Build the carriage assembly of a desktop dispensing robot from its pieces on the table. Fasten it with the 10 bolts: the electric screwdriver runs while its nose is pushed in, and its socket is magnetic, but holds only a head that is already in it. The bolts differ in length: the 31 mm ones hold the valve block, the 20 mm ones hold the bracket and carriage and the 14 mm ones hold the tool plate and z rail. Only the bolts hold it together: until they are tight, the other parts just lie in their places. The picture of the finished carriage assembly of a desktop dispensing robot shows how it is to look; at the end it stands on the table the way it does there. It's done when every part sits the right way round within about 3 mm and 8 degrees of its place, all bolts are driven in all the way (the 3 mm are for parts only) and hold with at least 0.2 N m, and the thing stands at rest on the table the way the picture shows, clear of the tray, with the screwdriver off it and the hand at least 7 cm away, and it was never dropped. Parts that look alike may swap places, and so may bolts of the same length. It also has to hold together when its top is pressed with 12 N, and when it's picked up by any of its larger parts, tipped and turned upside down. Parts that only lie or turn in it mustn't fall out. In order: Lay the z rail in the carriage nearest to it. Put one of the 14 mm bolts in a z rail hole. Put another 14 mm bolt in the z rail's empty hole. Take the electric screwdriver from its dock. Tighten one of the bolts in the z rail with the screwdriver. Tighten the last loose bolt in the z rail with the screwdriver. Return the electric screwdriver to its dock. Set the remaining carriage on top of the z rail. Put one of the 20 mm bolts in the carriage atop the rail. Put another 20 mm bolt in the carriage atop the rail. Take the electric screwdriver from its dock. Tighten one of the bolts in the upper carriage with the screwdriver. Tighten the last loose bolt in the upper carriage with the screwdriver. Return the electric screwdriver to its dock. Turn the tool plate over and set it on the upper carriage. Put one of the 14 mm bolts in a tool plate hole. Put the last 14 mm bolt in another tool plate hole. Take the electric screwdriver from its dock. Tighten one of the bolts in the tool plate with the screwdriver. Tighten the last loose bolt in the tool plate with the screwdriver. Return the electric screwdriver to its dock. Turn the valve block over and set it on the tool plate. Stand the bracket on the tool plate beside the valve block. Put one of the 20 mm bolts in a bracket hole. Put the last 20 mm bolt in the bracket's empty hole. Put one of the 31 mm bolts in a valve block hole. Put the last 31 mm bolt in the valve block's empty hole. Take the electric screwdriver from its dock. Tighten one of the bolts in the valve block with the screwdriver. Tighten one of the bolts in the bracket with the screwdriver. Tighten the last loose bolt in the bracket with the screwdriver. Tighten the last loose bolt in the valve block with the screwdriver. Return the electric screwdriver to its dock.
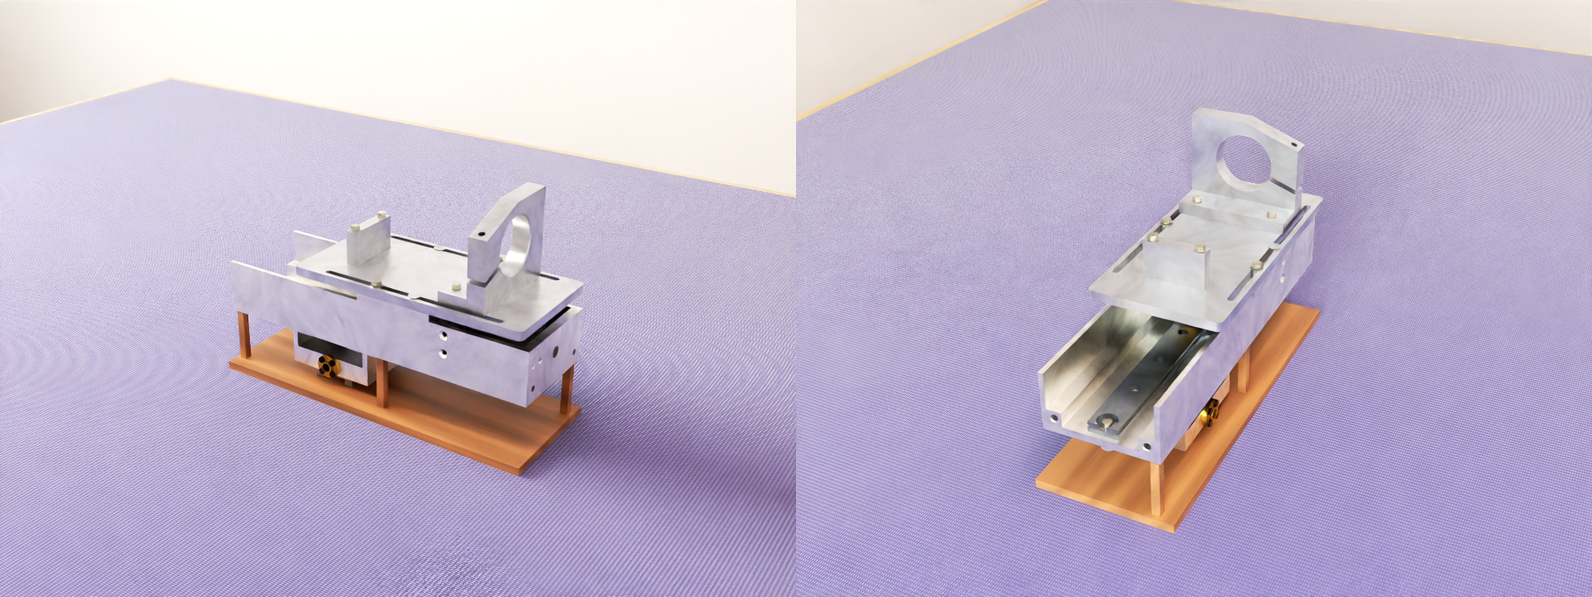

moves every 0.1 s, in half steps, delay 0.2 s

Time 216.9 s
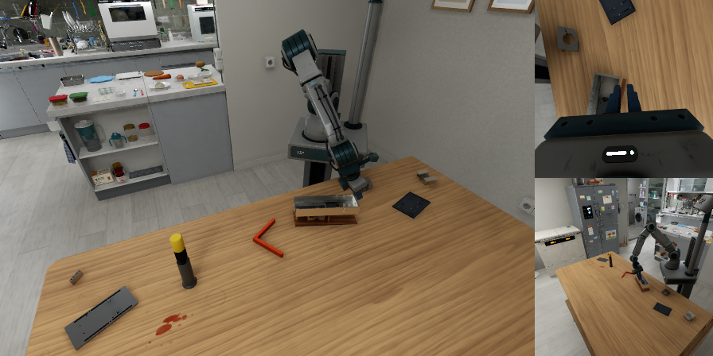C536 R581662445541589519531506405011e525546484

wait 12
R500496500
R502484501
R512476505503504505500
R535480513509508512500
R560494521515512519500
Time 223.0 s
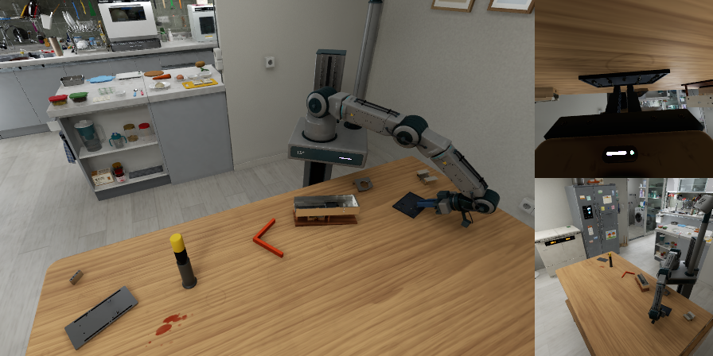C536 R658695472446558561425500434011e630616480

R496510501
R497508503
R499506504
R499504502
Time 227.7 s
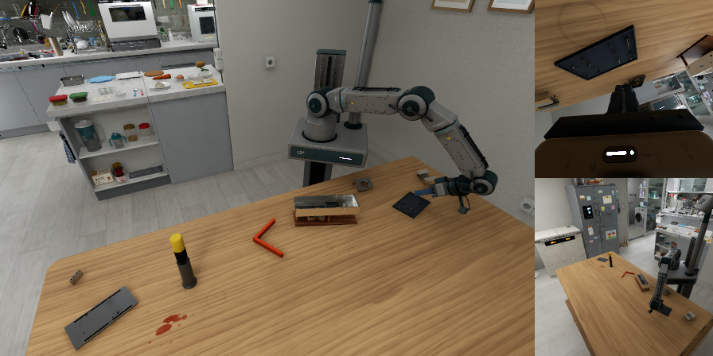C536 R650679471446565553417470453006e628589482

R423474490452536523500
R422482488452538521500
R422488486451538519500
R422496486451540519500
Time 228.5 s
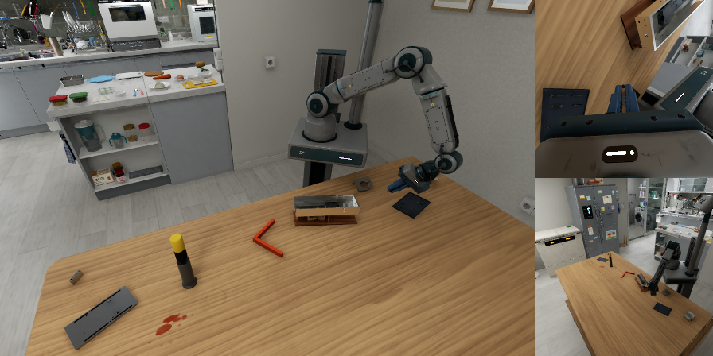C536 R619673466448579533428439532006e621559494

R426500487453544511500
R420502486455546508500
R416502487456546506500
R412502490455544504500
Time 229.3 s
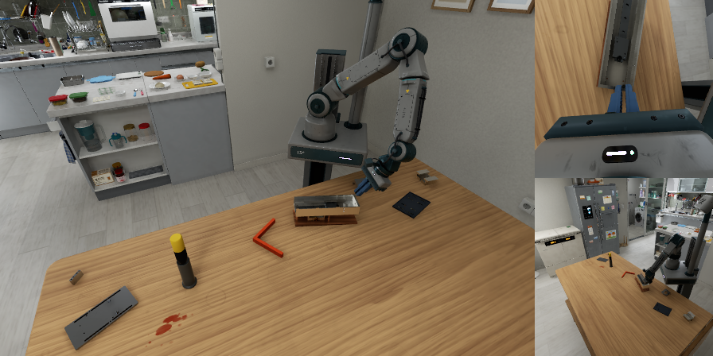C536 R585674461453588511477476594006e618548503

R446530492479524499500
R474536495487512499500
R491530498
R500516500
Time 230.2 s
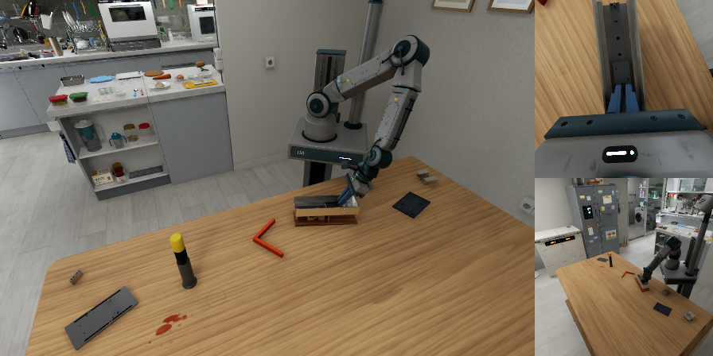C536 R571682458455589503499496600006e618553496

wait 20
R500502500
R500506500
R498510501
R498512499
R498510499
R499510498
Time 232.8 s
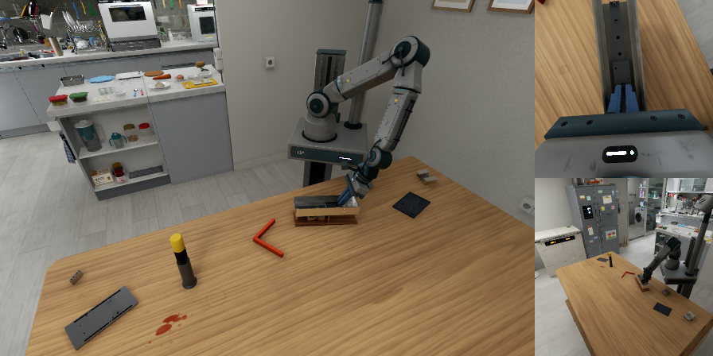C536 R571683458455589503499496600006e618554496

R500508500
hold
hold
R502500499
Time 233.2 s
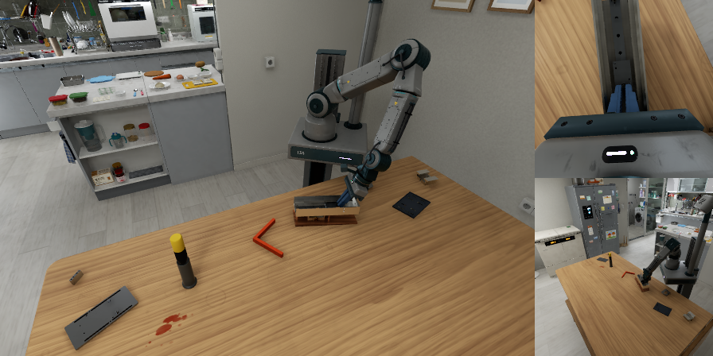C536 R571685458455589503499496600006e619555494

R502500501
R501500502
R499500502
R496502501
R496502499
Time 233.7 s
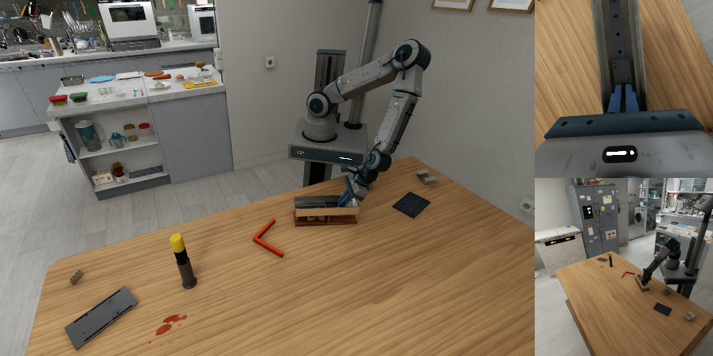C536 R571685458455589503499496600006e619555494

R497502497
R501500496
R503500497
R504500499
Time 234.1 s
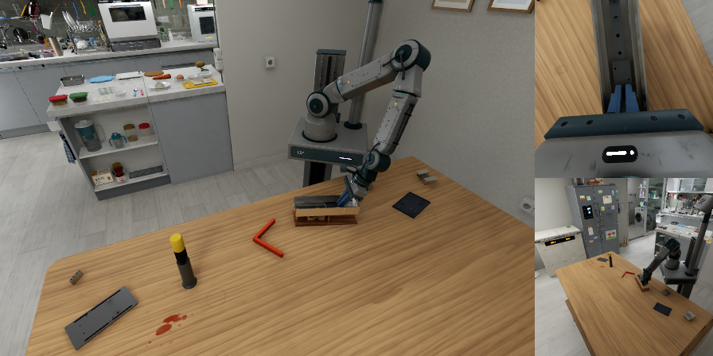C536 R570685458455589503499496600006e619556494

R502500501
R501500504
R499500504
hold
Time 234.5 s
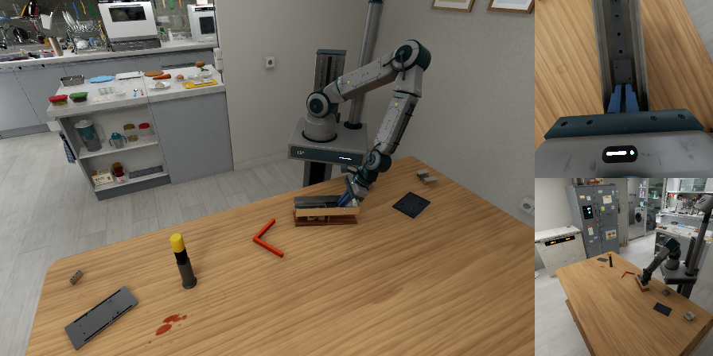C536 R571685458455589503499496600006e619556494

R498502499
hold
hold
hold
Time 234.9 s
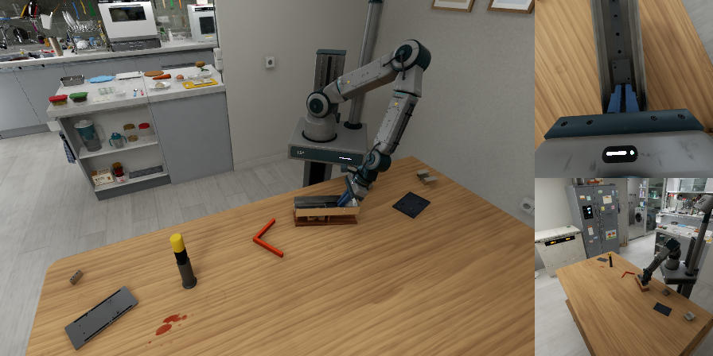C536 R571685458455589503499496600006e619556494

hold
hold
Re527516516
hold
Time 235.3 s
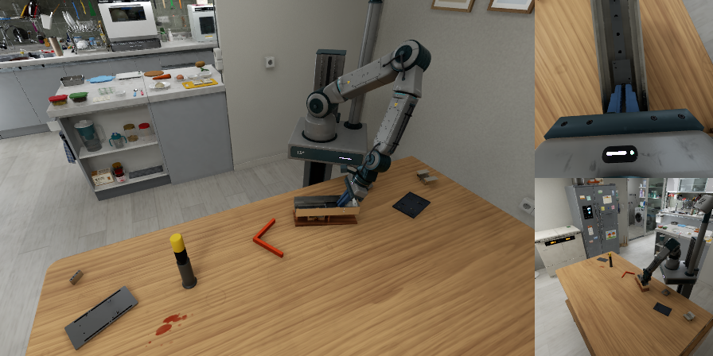C536 R571686458455589503499496600006e619556494

hold
hold
R500500500
hold
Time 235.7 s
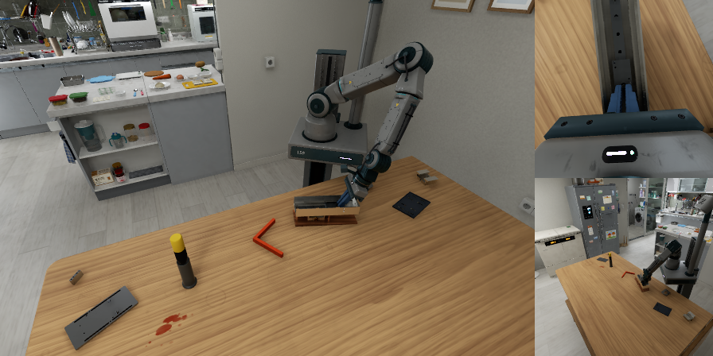C536 R571686458455589503499496600006e622558496

hold
R498500501
hold
R498502501
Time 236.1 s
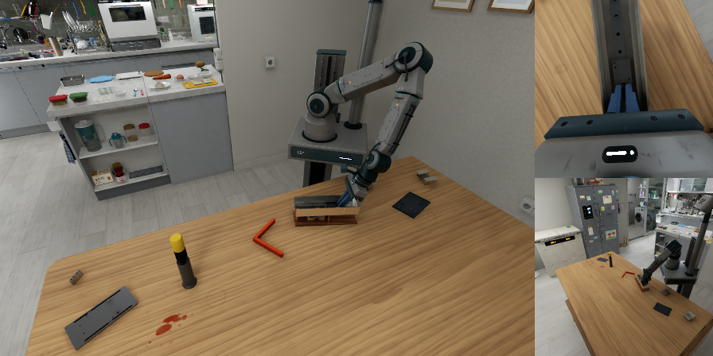C536 R571686458455589503499496600006e622558496

R499502498
R499500498
hold
R500500500
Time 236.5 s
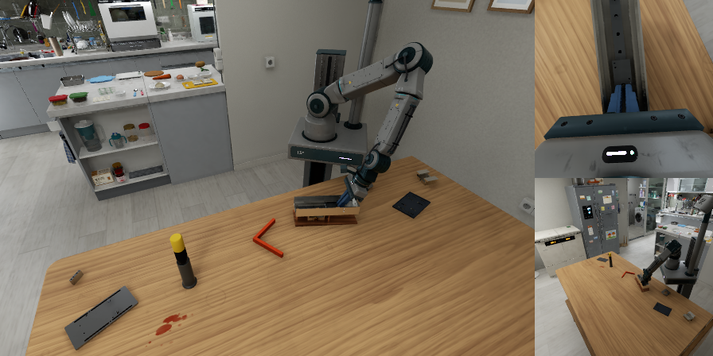C536 R571686458456589503499496600006e622558495

hold
hold
hold
hold
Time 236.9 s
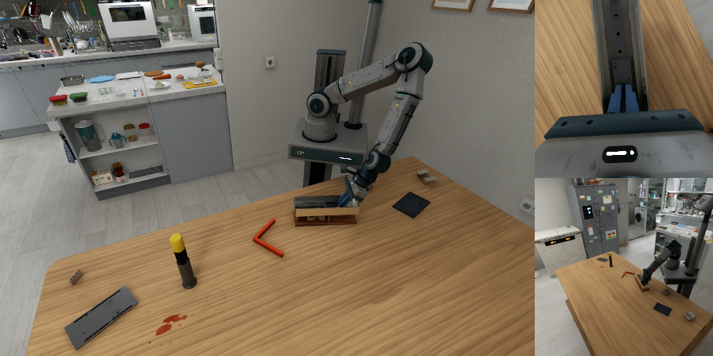C536 R571686458455589503499496600006e622558495

Re507504504
hold
hold
hold
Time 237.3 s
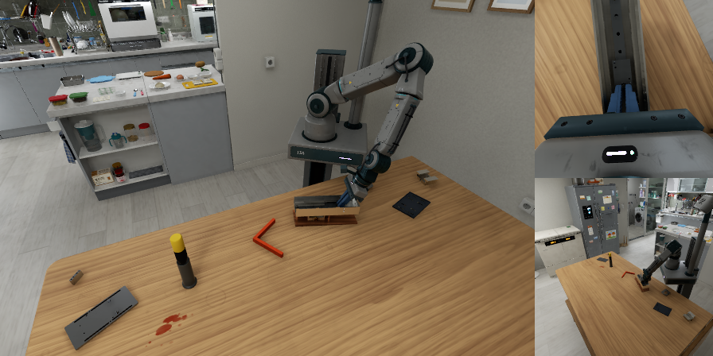C536 R571686458455589503499495600006e623559496

hold
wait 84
R500502500
R500506500500500500515
R500506500500500500505
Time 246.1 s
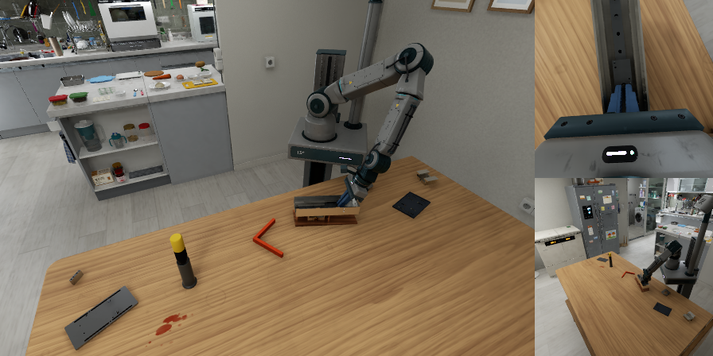C536 R571686458455589503499496600006e623559496

hold
hold
R498500501
R498492501
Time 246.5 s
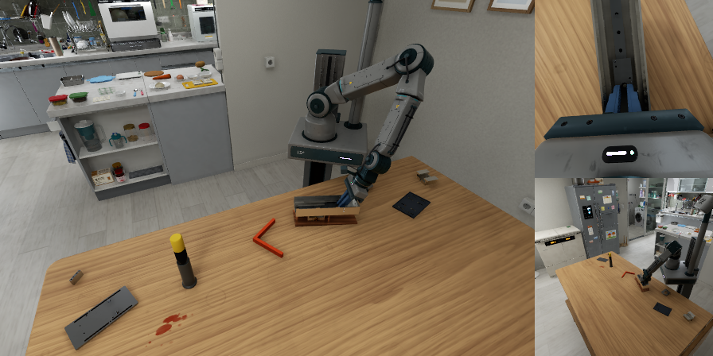C536 R571687458455589503499496600011e623559495

R498482501
R498466501
R498452501
R498438501
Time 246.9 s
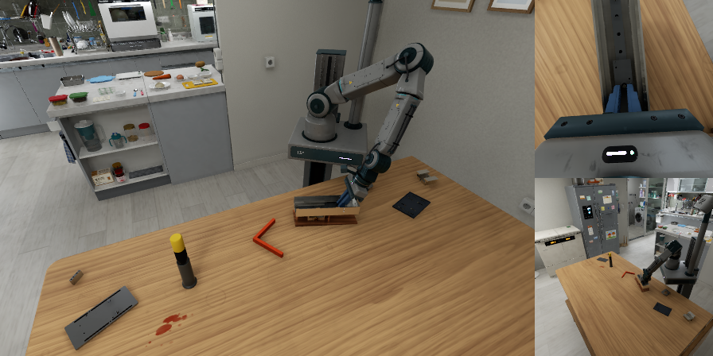C536 R571685458455589503499496600011e623558496

R499428502
R501428502
R500438500
R499454498
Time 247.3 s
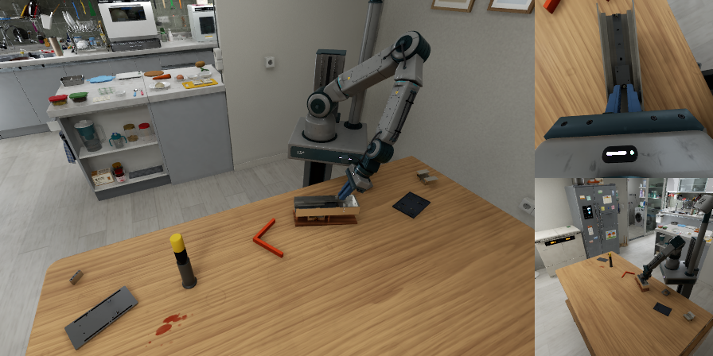C536 R571673458456590503498496600011e621550504

R499468498
R500482500
hold
hold
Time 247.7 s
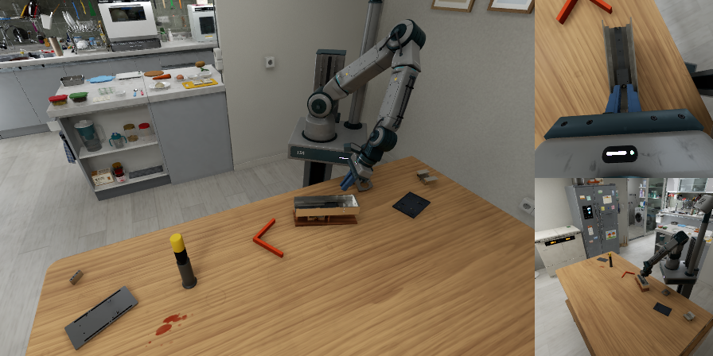C536 R571663458456590503498496600011e618543510

hold
hold
hold
hold
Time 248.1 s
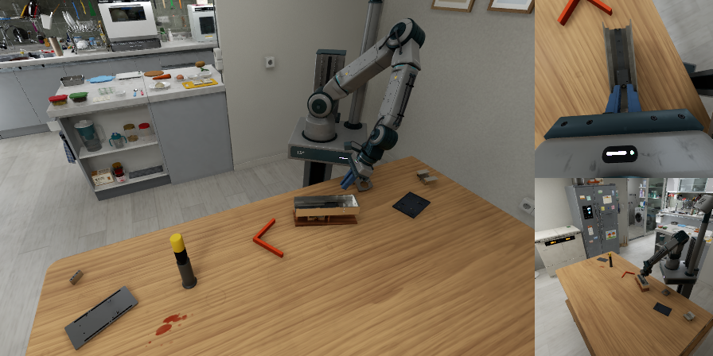C536 R571662458456589503499496600011e618543511

R498500499 B500500496
R492500500500502500500 B500500488
R481500499500506500500 B500500476
R471500500500508500500 B500500465
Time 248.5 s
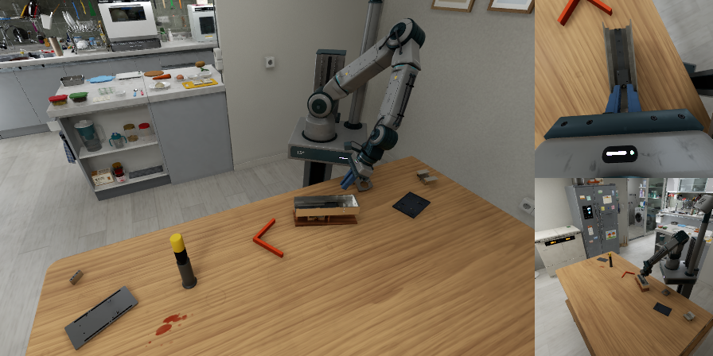C536 R571662458455589503499496600011e618543510

R465500499500510500500 B500500456
R465500501500510500500 B500500448
R469500502500508500500 B500500441
R472500505500508500500 B500500434
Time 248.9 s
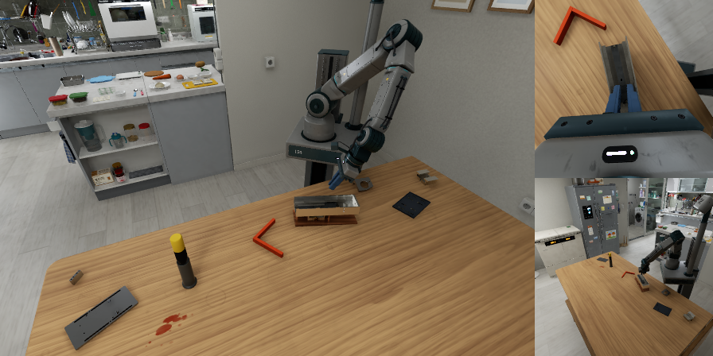C536 R557662458456589509512496599011e611543503

R475500507500508500500 B500500428
R477500506500506500500 B500500422
R479500508500506500500 B500500417
R482500509 B500500414
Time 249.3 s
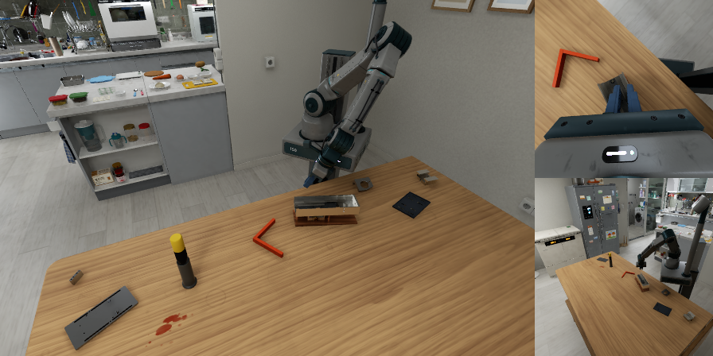C536 R533662463460589520535496593011e598543493

R488500508500504500500 B500500412
R491500505 B500500412
R494498502500502500500 B500500413
R498498501 B500500415
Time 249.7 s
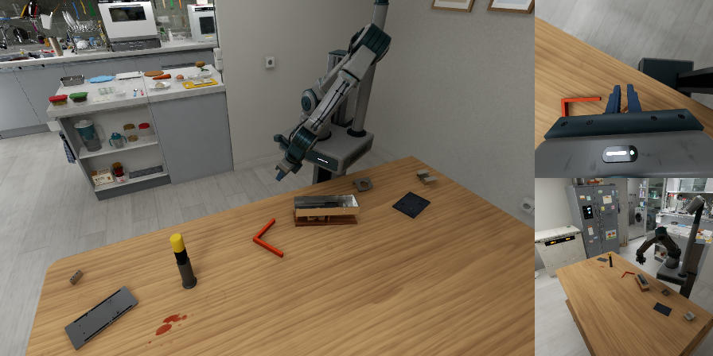C536 R511662473465589529556495583011e579543486

R504500499 B500500418
R507500496500498500500 B500500422
R508500492500496500500 B500500428
R510500489500494500500 B500500435
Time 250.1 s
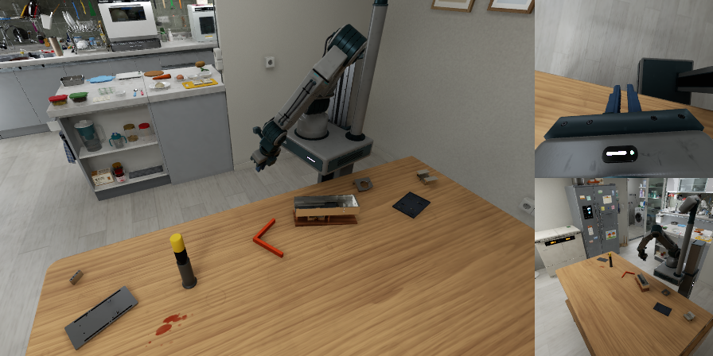C536 R489662491475589537577495563011e560543485

R512500484500494500500 B500500442
R514500482500494500500 B500500450
R515500477500492500500 B500500459
R517500477500492500500 B500500469
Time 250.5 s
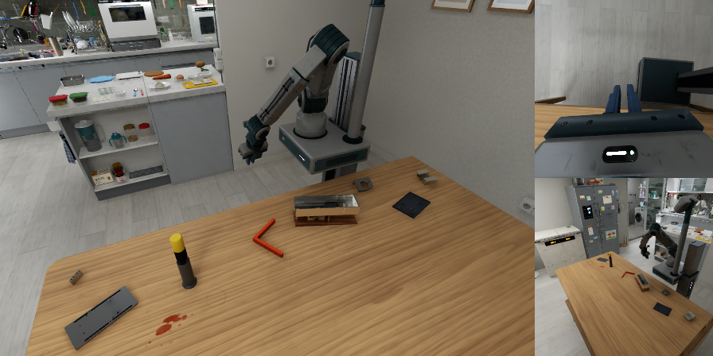C536 R479662504481589541586495551011e548543487

R517500473500492500500 B500500479
R517500473500492500500 B500500490
R517500473500490500500 B503500497
R516498475500492500500 B512500501
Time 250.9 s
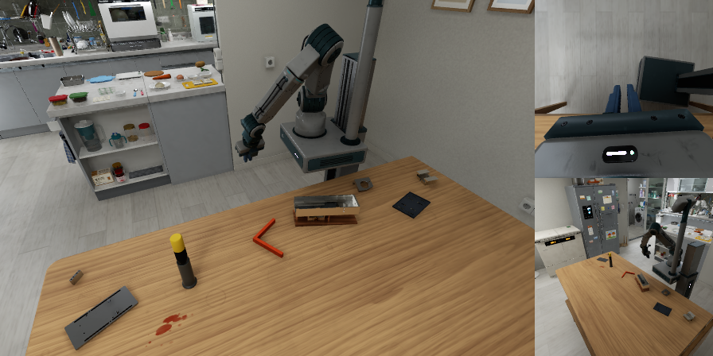C536 R477662507483589541588495547011e545543488

R509500481500494500500 B526500501
R501502489 B539500501
B550500500
B559500500
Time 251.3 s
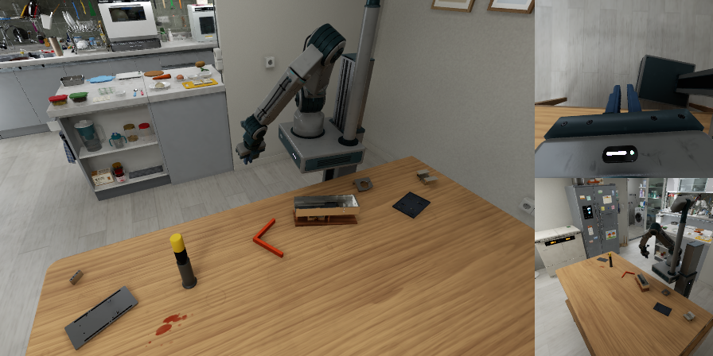C536 R476662502480589541586495551011e544543487

B565500500
B568500500
B568500500
B566500501
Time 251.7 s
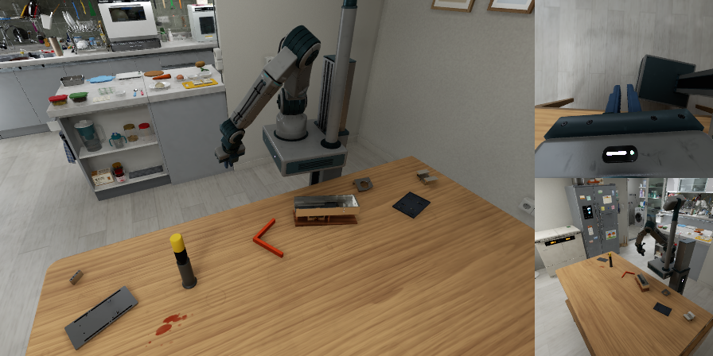C536 R453662495481589540586495552011e523543481

B560500501
B552500500
B542500500
B530500500
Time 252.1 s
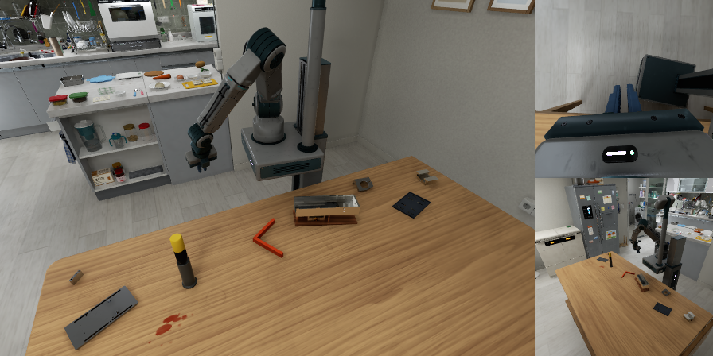C536 R427662488481589541586495552011e497543474

B517500500
hold
hold
hold
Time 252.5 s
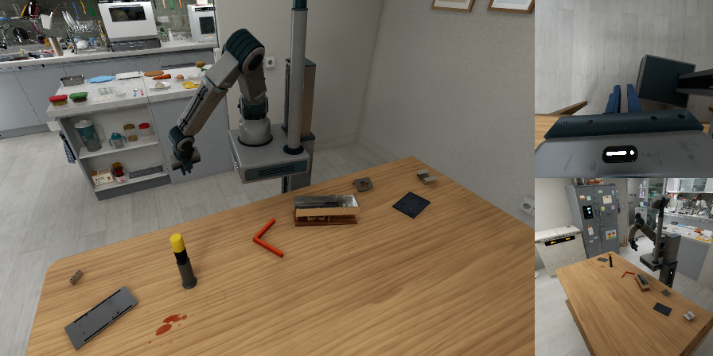C536 R415662485481589541586495551011e484543471

hold
hold
hold
hold
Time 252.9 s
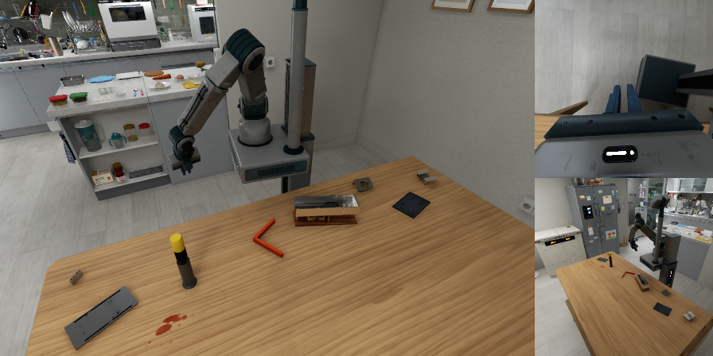C536 R415662485481589540586495552011e484543471

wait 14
R500490500
R501476498499498498500
R504466478500490494500
R509464456501480489540
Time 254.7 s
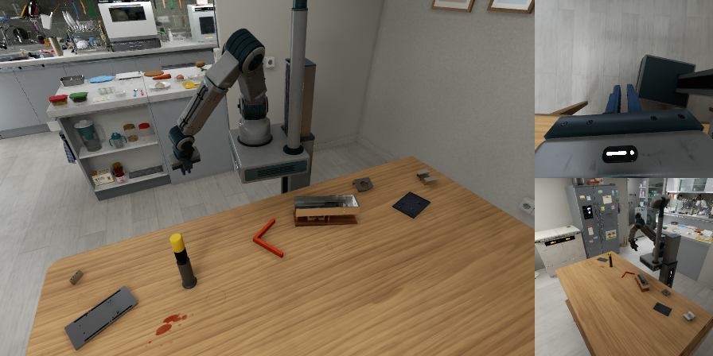C536 R414662485481589541586495552011e484543471

R513466432500468485540
R517468419501460479535
R517472410500454477500
R515476409500450477500
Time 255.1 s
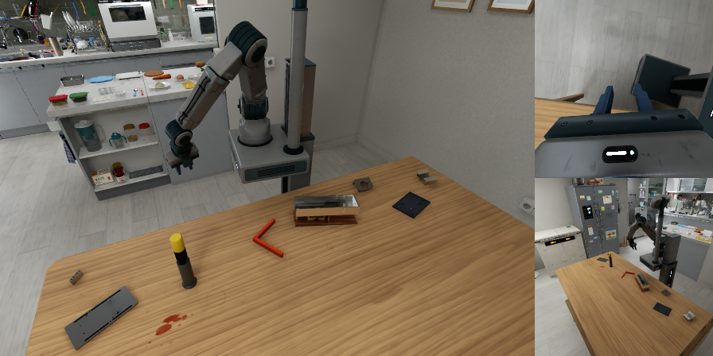C536 R416655476481591538577490562051e486538476

R514482413498448476500
R515484417498446476500
R514486415498446478500
R516486413496444478500
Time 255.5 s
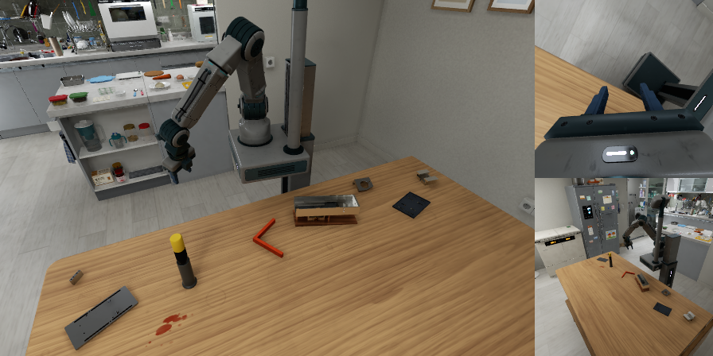C536 R420649458484593532549479585057e483536479

R516488415496442478500
R515486417495442481500
R516486419495442481500
R516486419495442483500
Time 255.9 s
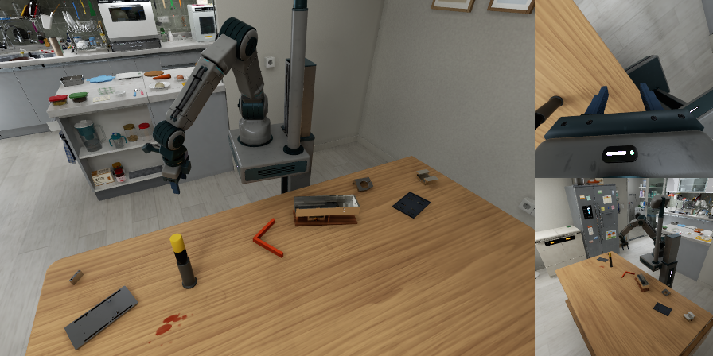C536 R423646441488596524509476597057e478537478

R514488420493442483500
R517490417494442485500
R520490414492442486500
R522490413492442488500e486524477
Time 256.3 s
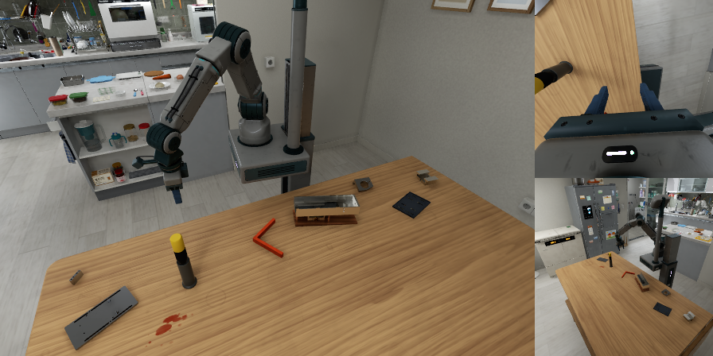C536 R426644425491598517466481592057e473539476

R522490411491442488500
R519490408491444490500
R516488407492446492500
R519488408492448492500
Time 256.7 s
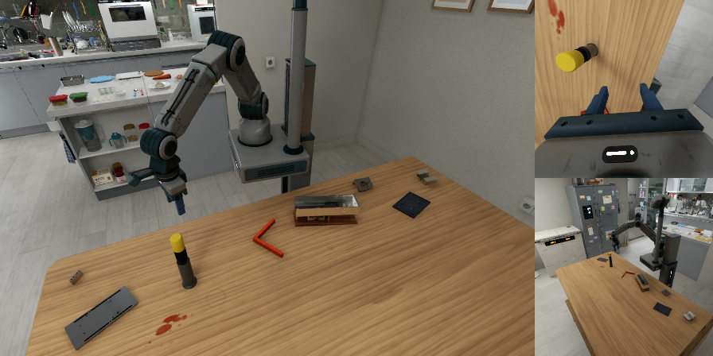C536 R431641407495599509430490571057e469544472

R522494411492456494500
R516504421493464496500
R510516445495476497500
R501524475496488499500
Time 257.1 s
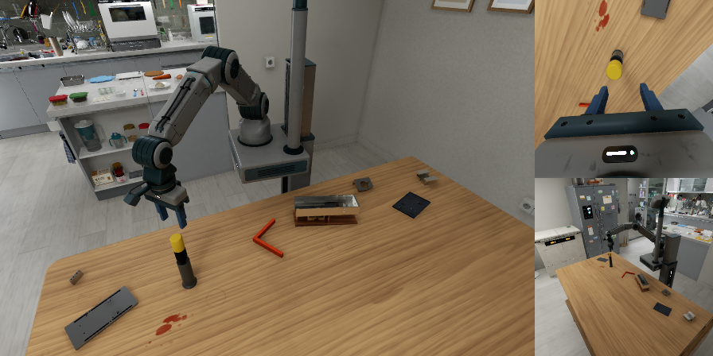C536 R434639388498600502409498542057e465553464

R498520494
R498510501498498501500
hold
hold
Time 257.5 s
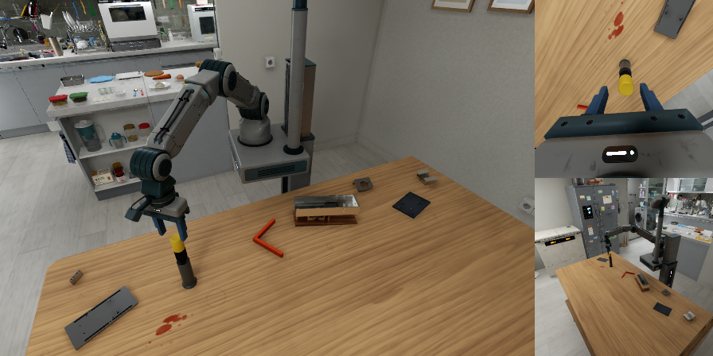C536 R435643381499600500405500531057e463559460

hold
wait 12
R499504502
R500512506
R498524509
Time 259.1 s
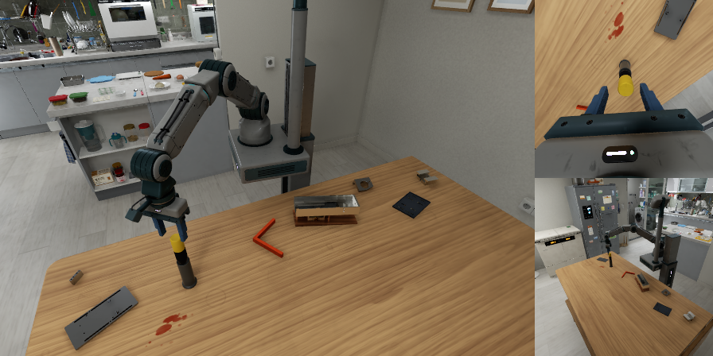C536 R435643381499600499405499531057e463559460

R499534511
R499544511
R501550510
R500554506
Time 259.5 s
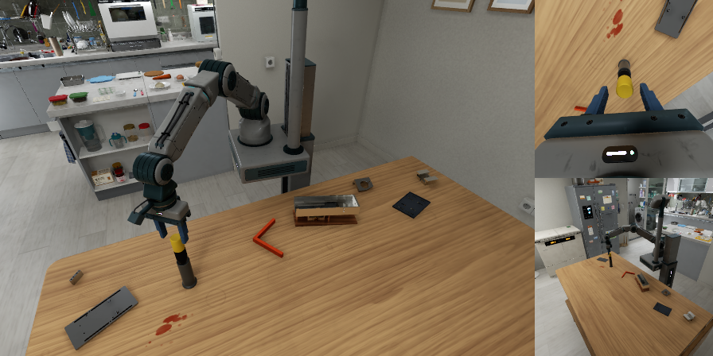C536 R435648383499600499405499531057e463559460

R501552502
R500542500
R502524501
R502512501
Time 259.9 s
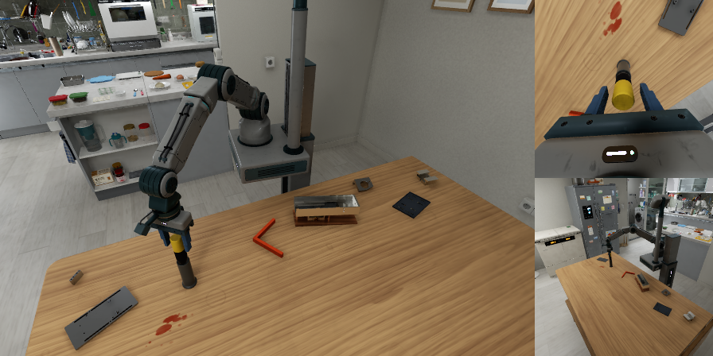C536 R435658384499600499405499531057e462563459

R502508499
hold
hold
hold
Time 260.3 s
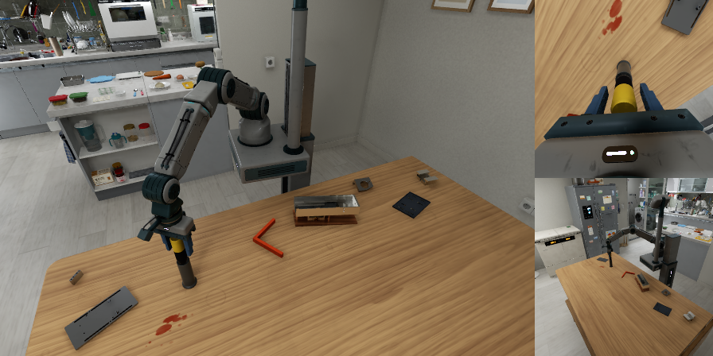C536 R435662384499600499405499531057e462564458

R501498502500500500460
R501500502500500500460
R500500500500500500460
hold
